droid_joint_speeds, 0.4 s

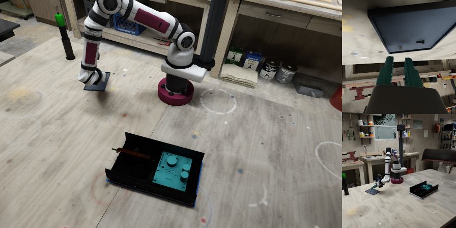R joints 47 55 108 -83 74 -25, 69 -354 801, -76 -34 -56, 29 -94 18, 17. Camera 760 214 1432, -67 -20 -72, -36 93 8

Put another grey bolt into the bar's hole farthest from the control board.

[-0.12, 0.13, 0.06, -0.27, 0.13, -0.30, 0.79]
